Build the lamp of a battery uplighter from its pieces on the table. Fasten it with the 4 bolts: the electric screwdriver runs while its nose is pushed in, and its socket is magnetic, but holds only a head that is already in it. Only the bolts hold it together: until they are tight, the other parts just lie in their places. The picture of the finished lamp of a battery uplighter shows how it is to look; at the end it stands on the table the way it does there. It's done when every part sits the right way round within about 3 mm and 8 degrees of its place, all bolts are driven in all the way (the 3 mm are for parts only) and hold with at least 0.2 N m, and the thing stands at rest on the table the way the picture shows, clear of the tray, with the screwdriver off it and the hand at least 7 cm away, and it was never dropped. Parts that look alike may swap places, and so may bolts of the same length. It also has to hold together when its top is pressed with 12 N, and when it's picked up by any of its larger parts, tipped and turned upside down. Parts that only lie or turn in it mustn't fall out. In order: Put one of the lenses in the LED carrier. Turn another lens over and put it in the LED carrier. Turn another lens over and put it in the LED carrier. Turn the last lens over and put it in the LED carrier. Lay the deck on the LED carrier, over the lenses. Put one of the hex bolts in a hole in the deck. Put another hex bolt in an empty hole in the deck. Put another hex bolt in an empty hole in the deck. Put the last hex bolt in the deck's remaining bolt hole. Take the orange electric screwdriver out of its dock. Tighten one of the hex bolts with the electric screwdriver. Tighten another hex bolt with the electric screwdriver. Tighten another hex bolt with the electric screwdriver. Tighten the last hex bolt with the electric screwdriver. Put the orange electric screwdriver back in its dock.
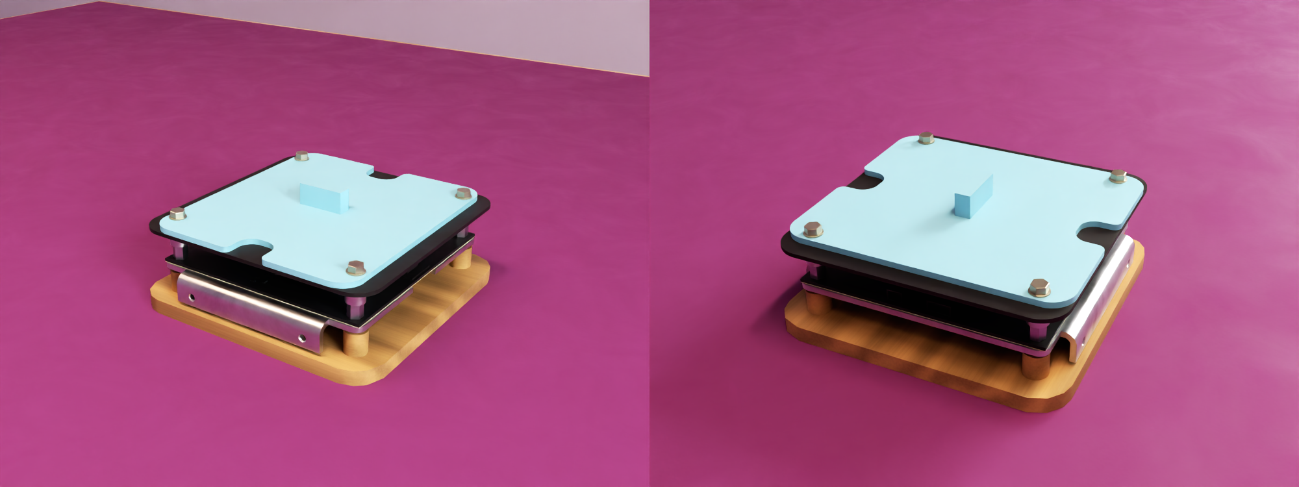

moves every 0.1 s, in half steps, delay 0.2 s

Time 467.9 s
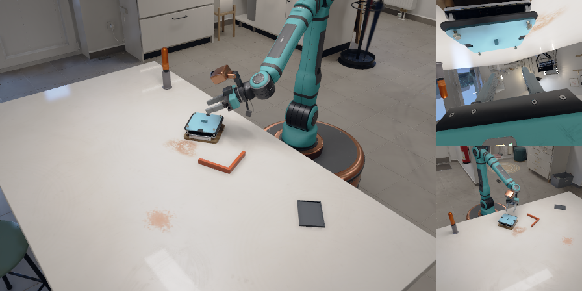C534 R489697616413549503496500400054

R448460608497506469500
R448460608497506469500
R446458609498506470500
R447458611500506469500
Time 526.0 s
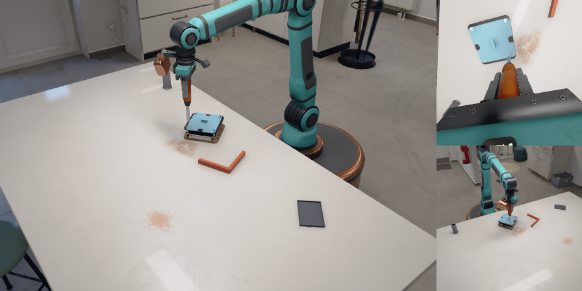C534 R473685606499600499477499403031

R498504494
R499504496
R500504497
R500504500
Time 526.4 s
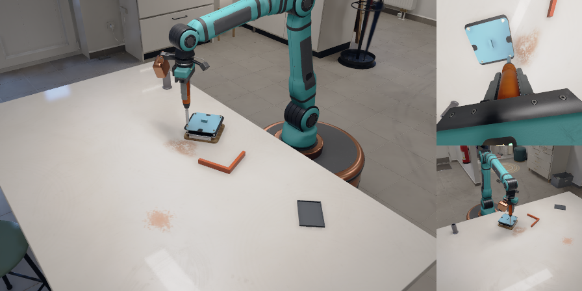C534 R472686605499600499477499403031

R501504502
R501502502
R501502502
R501500502
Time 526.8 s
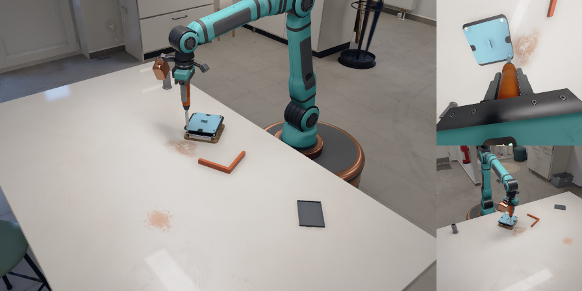C534 R472688604499600499477499403031

R500502503
R501496502
hold
hold
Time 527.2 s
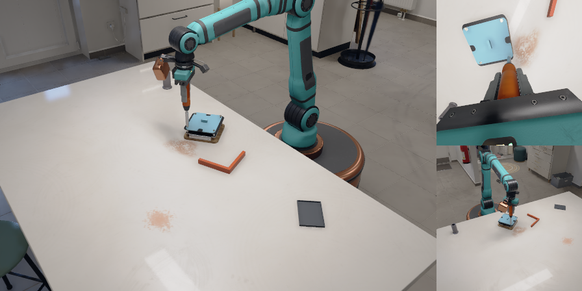C534 R472688604499600499477499403031

hold
hold
hold
R501502504
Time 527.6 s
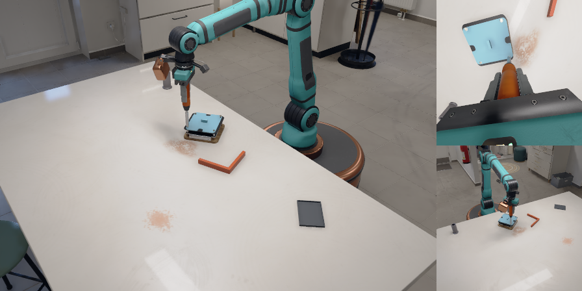C534 R472688604499600499477499403031

R501510504
R503512503
hold
R501506502
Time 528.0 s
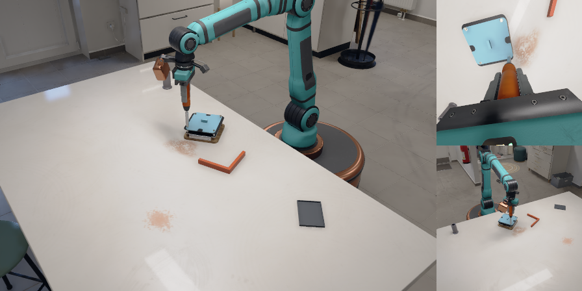C534 R472689604499600499477499403031

R498506504
hold
R498504504
R501504502
